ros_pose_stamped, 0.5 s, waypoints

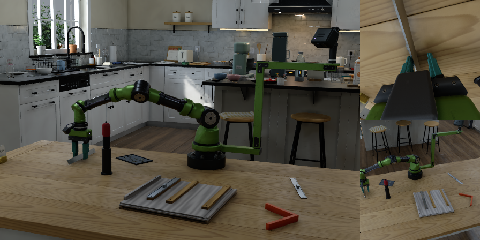R 138 -549 782, 0 0 -100, 1 100 0, 40. Camera 1947 514 1327, -93 -31 -18, -31 95 2
pose: {position: {x: 0.1378, y: -0.5486, z: 0.7822}, orientation: {x: -0.004, y: -1.000, z: 0.002, w: 0.002}}
gripper: {position: 0.0399}

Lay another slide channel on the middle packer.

pose: {position: {x: 0.1378, y: -0.5323, z: 0.7907}, orientation: {x: -0.003, y: -1.000, z: 0.002, w: 0.002}}
